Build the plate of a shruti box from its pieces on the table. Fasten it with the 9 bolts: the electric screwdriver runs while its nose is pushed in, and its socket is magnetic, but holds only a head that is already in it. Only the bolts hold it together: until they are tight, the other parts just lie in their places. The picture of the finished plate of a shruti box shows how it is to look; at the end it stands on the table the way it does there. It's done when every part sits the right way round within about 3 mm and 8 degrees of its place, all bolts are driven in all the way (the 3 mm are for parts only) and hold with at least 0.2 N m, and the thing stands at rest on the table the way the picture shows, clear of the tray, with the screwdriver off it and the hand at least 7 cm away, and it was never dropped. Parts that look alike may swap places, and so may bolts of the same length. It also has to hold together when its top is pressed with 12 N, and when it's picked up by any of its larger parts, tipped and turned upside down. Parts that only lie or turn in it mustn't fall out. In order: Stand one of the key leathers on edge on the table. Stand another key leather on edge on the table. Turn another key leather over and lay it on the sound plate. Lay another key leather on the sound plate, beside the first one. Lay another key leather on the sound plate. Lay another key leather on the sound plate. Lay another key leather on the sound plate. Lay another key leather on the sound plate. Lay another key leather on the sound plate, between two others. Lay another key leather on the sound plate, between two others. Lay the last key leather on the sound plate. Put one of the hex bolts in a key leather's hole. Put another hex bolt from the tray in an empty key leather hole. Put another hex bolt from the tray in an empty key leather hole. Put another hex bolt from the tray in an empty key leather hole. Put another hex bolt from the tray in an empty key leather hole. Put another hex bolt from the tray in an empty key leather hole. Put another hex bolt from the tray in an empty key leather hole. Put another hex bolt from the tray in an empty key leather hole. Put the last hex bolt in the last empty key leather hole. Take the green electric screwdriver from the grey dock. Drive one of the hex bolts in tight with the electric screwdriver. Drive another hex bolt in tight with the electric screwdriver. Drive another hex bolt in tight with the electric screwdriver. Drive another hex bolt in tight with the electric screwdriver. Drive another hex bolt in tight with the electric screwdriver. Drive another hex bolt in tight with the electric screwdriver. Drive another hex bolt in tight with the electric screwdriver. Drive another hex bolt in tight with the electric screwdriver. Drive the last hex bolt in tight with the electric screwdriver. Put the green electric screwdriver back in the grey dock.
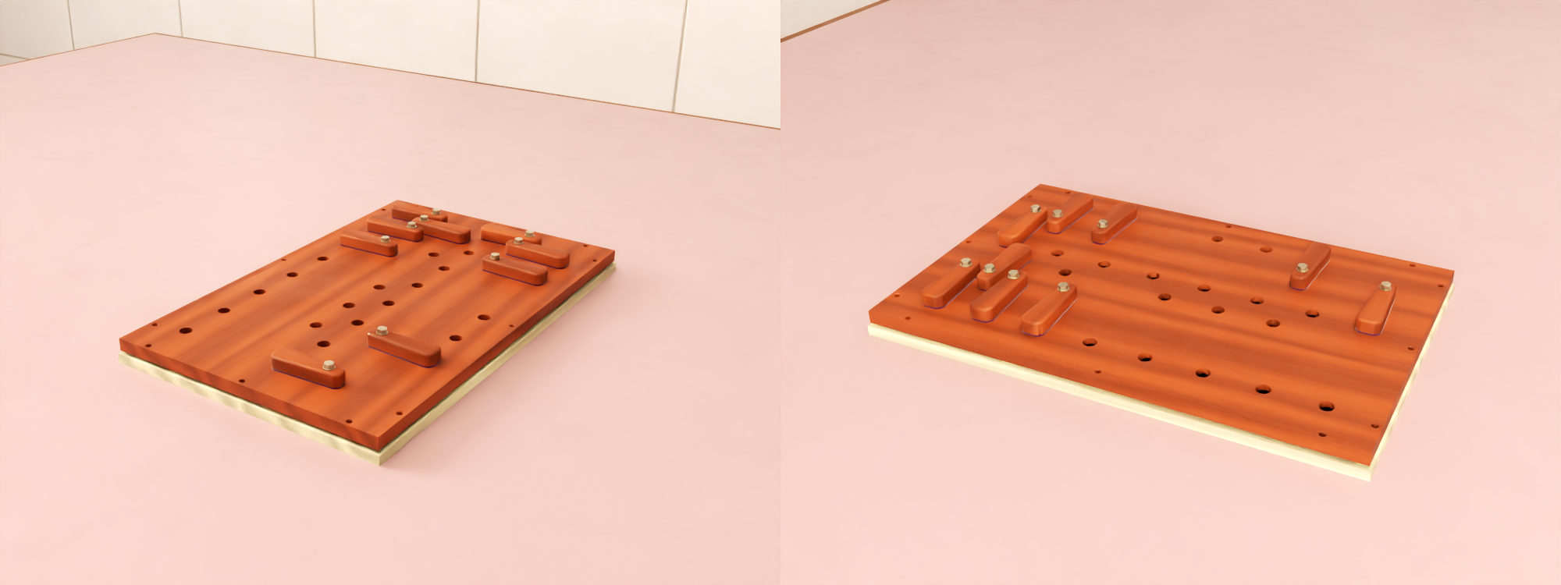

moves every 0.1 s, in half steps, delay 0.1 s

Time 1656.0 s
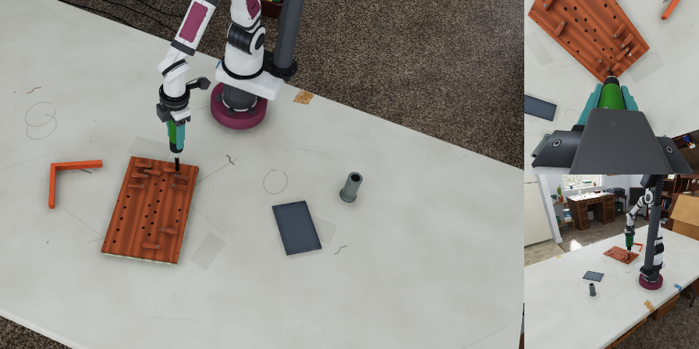C554 R473774469500600500446499584034

hold
R500504500
hold
hold
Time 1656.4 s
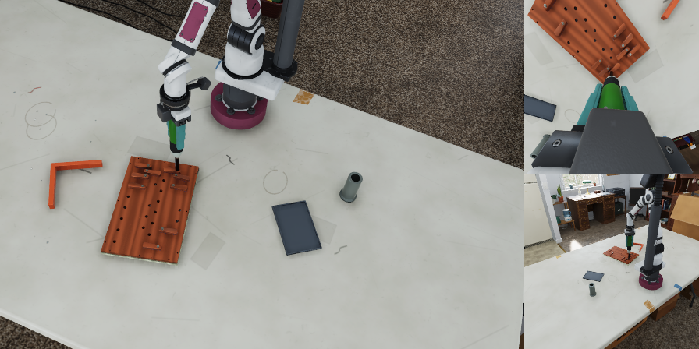C554 R474775469499600500446500584034

R500506500
hold
hold
hold
